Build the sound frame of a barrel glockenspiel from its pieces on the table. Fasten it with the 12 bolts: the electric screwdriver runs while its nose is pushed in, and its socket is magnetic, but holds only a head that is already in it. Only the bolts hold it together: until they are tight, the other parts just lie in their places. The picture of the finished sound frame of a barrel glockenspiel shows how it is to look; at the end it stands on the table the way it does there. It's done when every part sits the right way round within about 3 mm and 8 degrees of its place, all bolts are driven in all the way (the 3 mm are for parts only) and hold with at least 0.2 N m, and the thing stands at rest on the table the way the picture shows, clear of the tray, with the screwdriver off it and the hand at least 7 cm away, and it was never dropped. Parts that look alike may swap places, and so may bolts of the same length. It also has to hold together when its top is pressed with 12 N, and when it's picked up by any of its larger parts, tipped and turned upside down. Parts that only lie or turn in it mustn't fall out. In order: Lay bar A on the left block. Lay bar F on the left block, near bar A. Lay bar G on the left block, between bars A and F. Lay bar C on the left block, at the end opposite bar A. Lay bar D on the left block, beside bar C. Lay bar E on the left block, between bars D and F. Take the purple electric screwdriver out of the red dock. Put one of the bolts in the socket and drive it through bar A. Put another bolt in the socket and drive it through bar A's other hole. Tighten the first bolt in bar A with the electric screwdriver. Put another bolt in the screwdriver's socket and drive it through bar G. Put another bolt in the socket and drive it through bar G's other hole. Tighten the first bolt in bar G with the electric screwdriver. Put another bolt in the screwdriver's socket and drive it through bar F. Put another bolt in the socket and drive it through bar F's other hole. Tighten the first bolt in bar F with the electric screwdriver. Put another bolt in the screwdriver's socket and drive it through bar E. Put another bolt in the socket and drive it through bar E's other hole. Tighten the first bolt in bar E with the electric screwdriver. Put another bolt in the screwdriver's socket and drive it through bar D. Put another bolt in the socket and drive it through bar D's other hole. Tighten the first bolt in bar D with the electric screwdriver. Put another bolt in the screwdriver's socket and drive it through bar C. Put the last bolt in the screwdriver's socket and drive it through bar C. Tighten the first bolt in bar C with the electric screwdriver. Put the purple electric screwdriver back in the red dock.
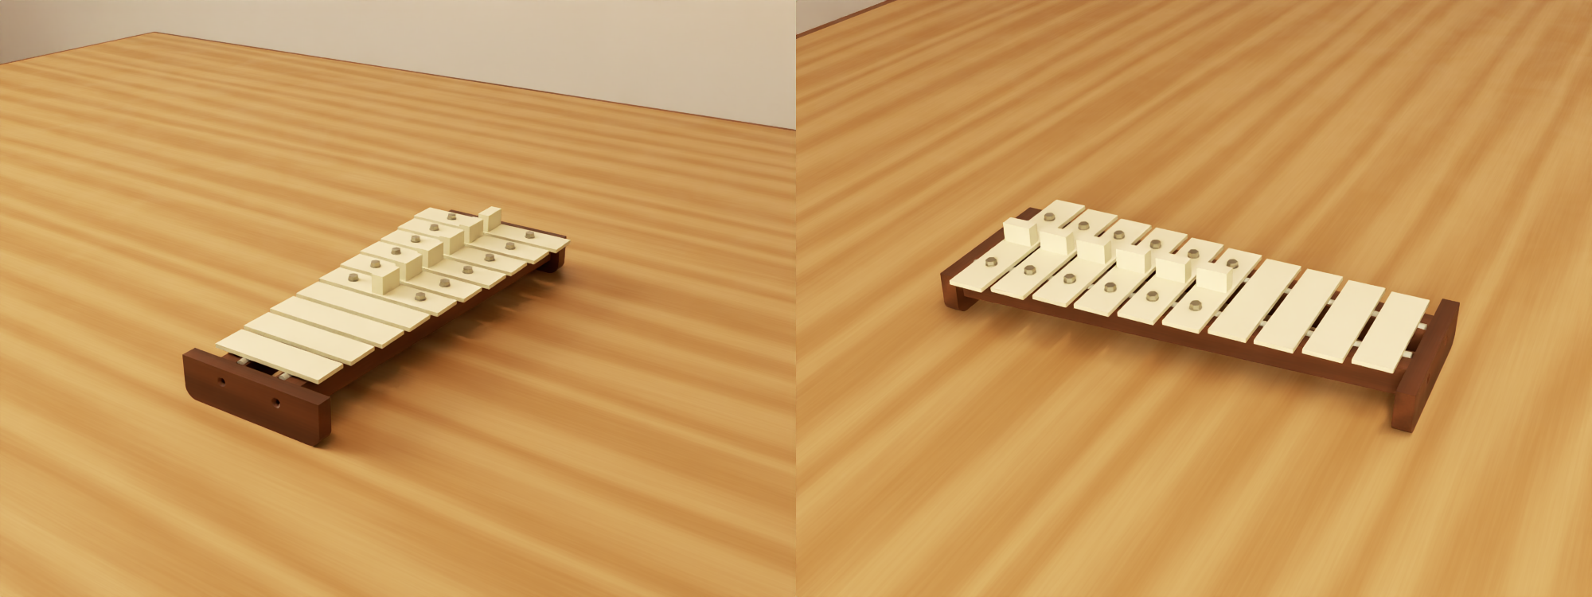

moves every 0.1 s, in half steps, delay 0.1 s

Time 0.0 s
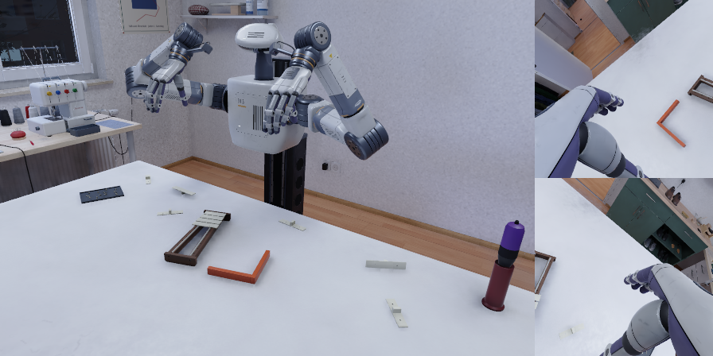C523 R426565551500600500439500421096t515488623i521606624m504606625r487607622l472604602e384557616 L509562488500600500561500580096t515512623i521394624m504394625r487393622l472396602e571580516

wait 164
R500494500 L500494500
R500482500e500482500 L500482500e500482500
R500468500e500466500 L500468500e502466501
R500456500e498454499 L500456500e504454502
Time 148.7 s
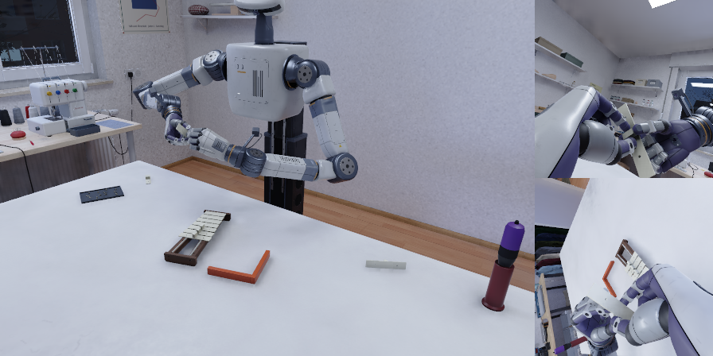C523 R438591558579500439457571444004t516534624i516562625m506545563r489543556l478542551e374579675 L441591555423512562551570550000t515463625i516441626m506457574r490460566l478461560e564621562

Lt500494500i501506500
Lt500496499i500504499
Lt501492497i501508497m500500498r500500498l501499498
L500498500m500500497r500500497
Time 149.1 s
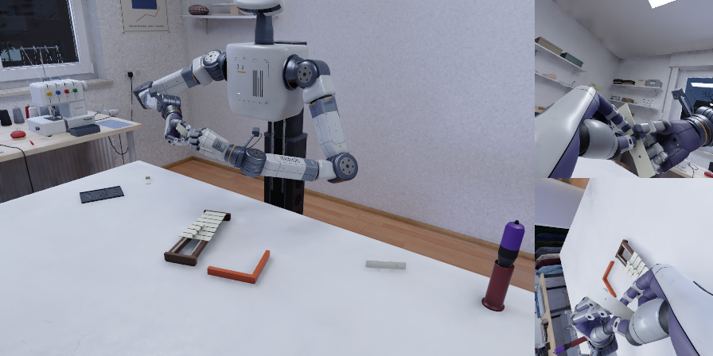C523 R438591558579500439457571444004t516534624i516562625m506545563r489543556l478542551e374579675 L441591555423512562551570550000t515462626i516443626m506457574r490460566l478461560e564621562

Lt501489497i502510497m500500497l501499497
Lm500500497r500500497l501500497
Rt500510497 L500500500m500500497r500500497
Lm500500497l500500498
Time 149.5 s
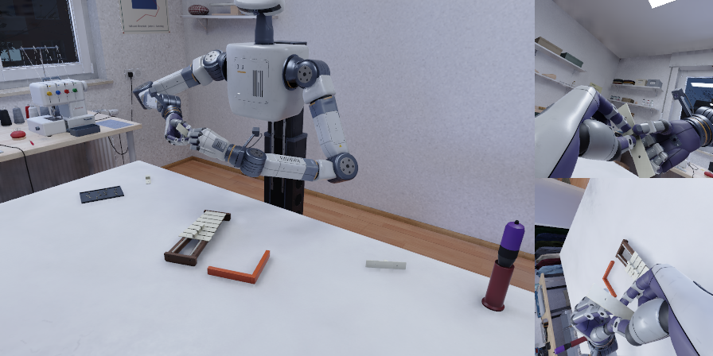C523 R438590558579500439457571444004t516534624i516562625m506545563r489543556l478542551e374579675 L441591555423512562551570550000t515461625i516443626m506456570r490460562l479460556e564621562

Lm500500497r500500497l500500498
Rt501510497 Lm500500497l500499498
Lm500500497r500499498l500499498
Lm500499498
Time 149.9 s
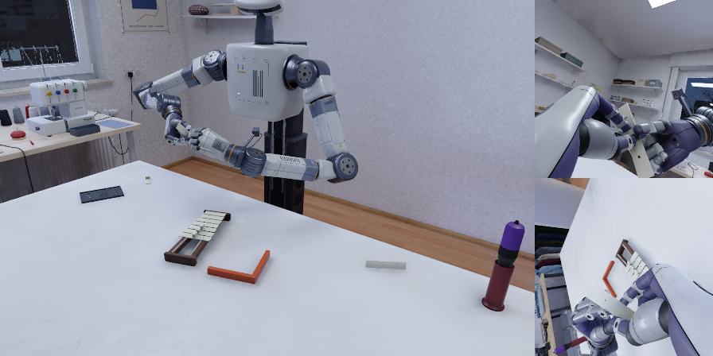C523 R438590558579500439457571444004t515534624i516562625m506545563r489543556l478542551e374579675 L441591555423512562551570550000t515461625i516443626m506456566r490460559l479460554e564621562

Lr500499499l500499499
Lr500499499
Lr500499499
Lr500499499
Rt501507498i501492498
Rt500502500i500498500
Rt500498500i500502500
Rt500496500i500504500
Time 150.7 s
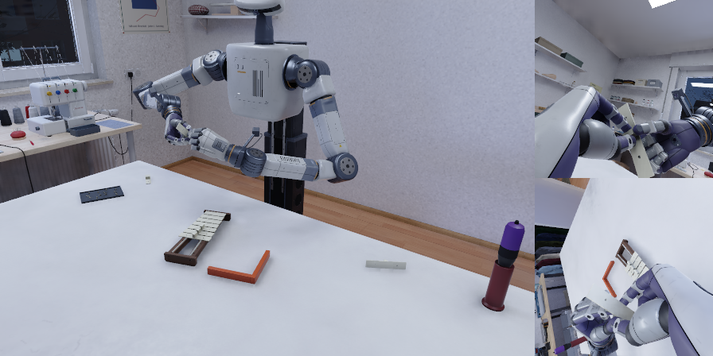C523 R438591558579500439457571444006t515533624i516563625m506545563r489543556l478542551e374579675 L441591555423512562551570550000t515461625i516443626m506455565r490458557l478459552e564621562

Rt500492500i500507500m500500501r500499501l500500501
Rt500487500i500511500m500499505r500498504l501498503
Rt500490500i499507500m500499506r500499503l500499503
Rm500500506r500499506l501498505 Lt502490497
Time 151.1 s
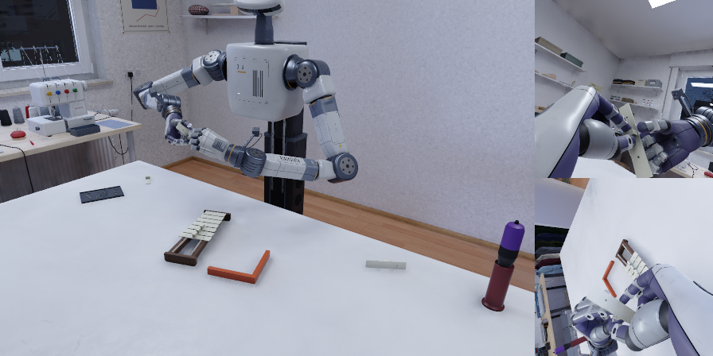C523 R438591558579500439457571444022t515522624i516573625m506544567r490541559l478540553e374579675 L441591555423512562551570550000t515461625i516443626m506455565r490458557l478459552e564621562

Rm500500506l500499503
Rm500500505r500500503
Rm500499504r500500502l500500502
Rm500500502r500500502
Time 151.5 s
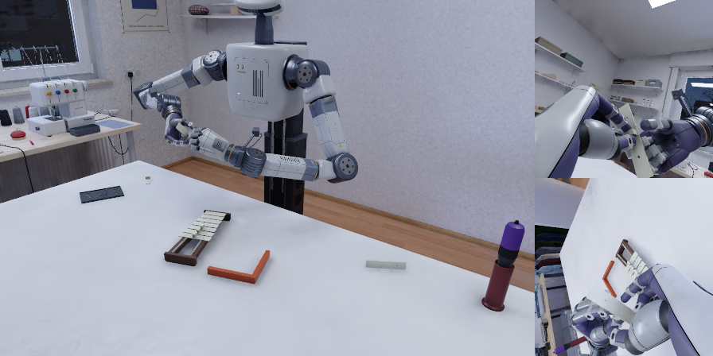C523 R438591558579500439457571444023t515520624i515573625m506543573r490541563l478539557e374579675 L441591555423512562551570550000t515461625i516443626m506455565r490458557l478459552e564621562

hold
Rr500500502l501500502
hold
Rr500499501
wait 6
R492500508
R479502517
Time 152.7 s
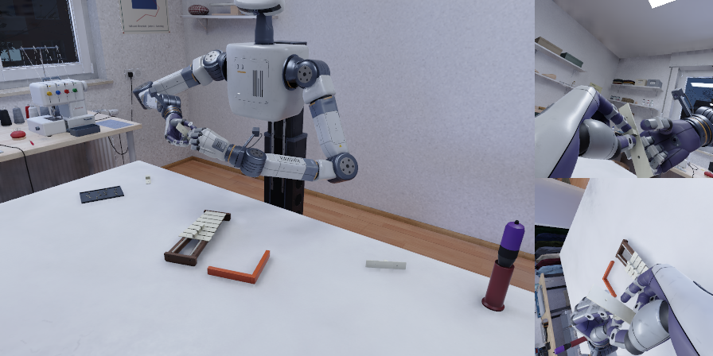C523 R437591558579500439457571444024t515520624i515573625m506544574r490540566l479539560e373579675 L441591555423512562551570550000t515461625i516443626m506455565r490458557l478459552e564621562

R462502531
R446502544
R446498538504496506500 L507498494
R458494521509490515500 L517498481t503489496
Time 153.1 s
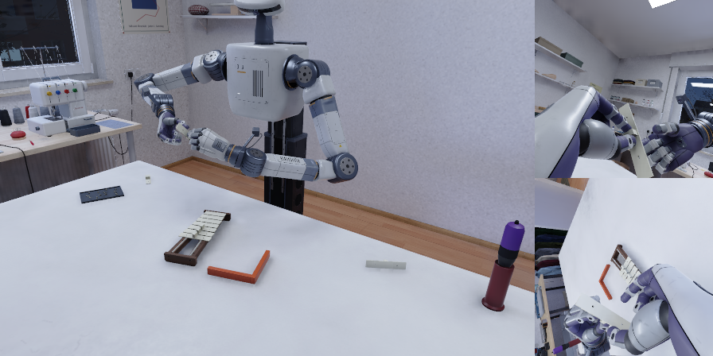C523 R427591566580502439456571445024t515520624i515573625m506544574r490540566l479539560e372568686 L441591555423512562551570550000t515461625i516443626m506455565r490458557l478459552e565621562

R471492507515486520500 L527500464496502494500
R476494500518486523500 L531502448489506486500e534458443
R478492499517484527500 L529508439480508480500t502490497
R476490500516484529500 L523516433477508477500t501490497
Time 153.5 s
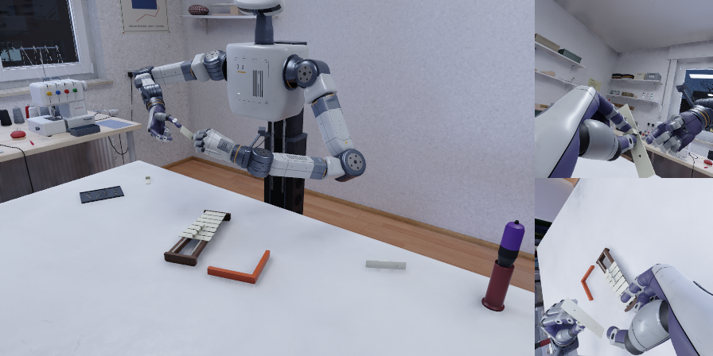C523 R422590567583523449450569448024t515520624i515573625m506544574r490540566l479539560e370563685 L448592545426523563559569543000t516461625i517443626m506455565r490458557l478459552e571613552

R471490501516484529500e489478475 L516520433476508474500
R471492501516484529500 L510524432476508474500
R471492501514482528500 L507528429476508476500
R471492501514484528500 L505530428476506476500
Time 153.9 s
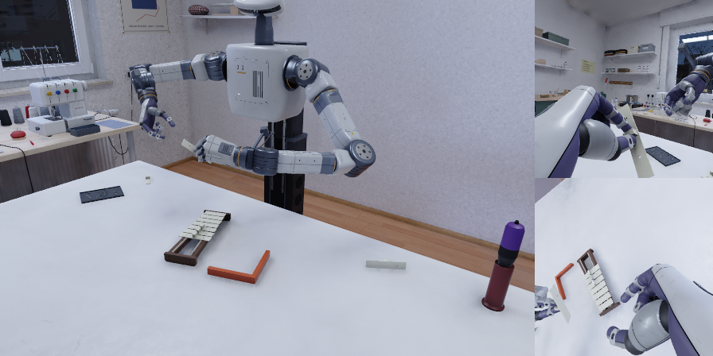C523 R415589568581545463442563448024t515520624i515573625m506544574r490540566l479539560e368559679 L451598530437547562573563527000t516461625i517443626m506455565r490458557l478459552e571603539

R470490500513484530500 L501532428474506475500e477456453
R470490498511484531500 L497532433474508475500
R470492500511484531500 L494536434473508477500
R471494501511484531500 L489540436475508478500
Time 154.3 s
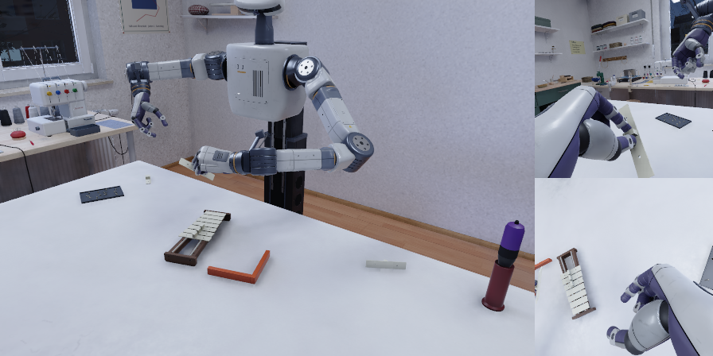C523 R409588569572565478435554446024t515520624i515573625m506544574r490540566l479539560e367555673 L451606515450568554584553511000t516461625i517443626m506455565r490458557l478459552e565595530

R470492498509484530500 L485542439475508478500
R472492499508484532500 L485542439472508479500
R471494501506484531500 L484544441470506478500
R473494501506484531500 L483546444470506478500
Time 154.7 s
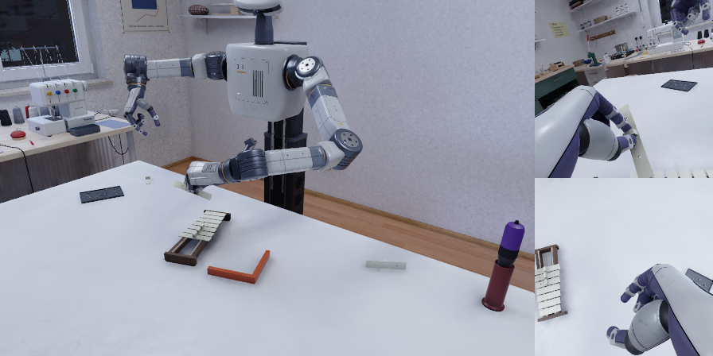C523 R402587569558581490431541441024t515520624i515573625m506544574r490540566l479539560e367552668 L449616501465584541592539497000t516461625i517443626m506455565r490458557l478459552e553591524

R475494502504484530500 L481548448472508479500
R476494500503484532500 L481550448471508481500e444476482
R476494500503484532500 L482550451471508481500
R477494503502484531500 L484552456469506482500
